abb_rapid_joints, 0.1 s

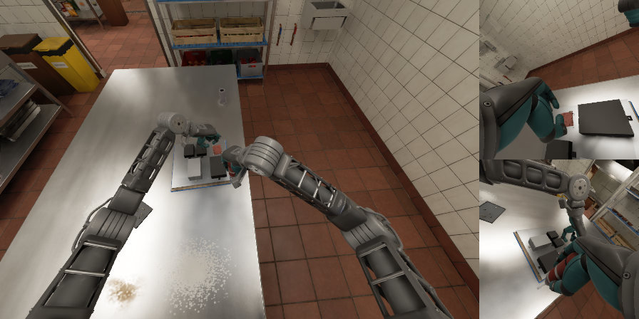R joints 50 20 -53 110 42 -86 26, 492 29 970, -3 1 -100, 76 65 -2, 27, tips 16 24 124, 24 65 125, 6 66 126, -10 43 55. L joints 48 21 -33 71 59 -73 -32, 664 137 890, 1 -1 -100, -58 81 -2, 6, tips 17 -32 107, 18 -62 108, 6 -43 74, -10 -40 66. Torso joints 328. Base. Head 1 58. Camera 228 1 1477, 52 1 -85, 1 -100 0
T_ROB_R: MoveAbsJ [49.6,20.3,-52.7,110.5,42.3,-85.8,25.9], vmax, fine, tool0;
T_ROB_R: g_MoveTo 26.6;
T_ROB_R: Set_thumb [15.7,23.7,124.2];
T_ROB_R: Set_index [23.6,64.6,125.4];
T_ROB_R: Set_middle [6.2,65.9,125.8];
T_ROB_R: Set_ring [-10.4,43.1,55.4];
T_ROB_L: MoveAbsJ [48.1,20.9,-33.4,71.2,58.8,-72.8,-32.1], vmax, fine, tool0;
T_ROB_L: g_MoveTo 6.0;
T_ROB_L: Set_thumb [17.2,-31.7,106.6];
T_ROB_L: Set_index [17.8,-62.2,108.1];
T_ROB_L: Set_middle [6.2,-43.2,73.9];
T_ROB_L: Set_ring [-10.0,-40.3,65.7];
Set_torso [327.8];
Set_base [0.0,0.0,0.0];
Set_head [0.7,58.4];

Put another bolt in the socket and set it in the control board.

T_ROB_R: MoveAbsJ [50.3,18.6,-53.4,109.2,41.8,-85.4,25.6], vmax, fine, tool0;
T_ROB_R: g_MoveTo 11.6;
T_ROB_R: Set_thumb [17.7,54.7,113.2];
T_ROB_R: Set_index [21.1,48.4,119.4];
T_ROB_R: Set_middle [5.4,50.2,119.0];
T_ROB_R: Set_ring [-10.6,42.2,55.8];
T_ROB_L: MoveAbsJ [48.1,20.9,-33.3,71.0,58.9,-72.8,-32.3], vmax, fine, tool0;
T_ROB_L: Set_thumb [17.2,-31.5,106.6];
T_ROB_L: Set_index [17.6,-62.3,108.1];
T_ROB_L: Set_middle [6.2,-43.4,74.2];
T_ROB_L: Set_ring [-10.0,-40.3,65.8];
Set_base [0.0,-1.6,-1.0];
Set_head [0.8,58.5];
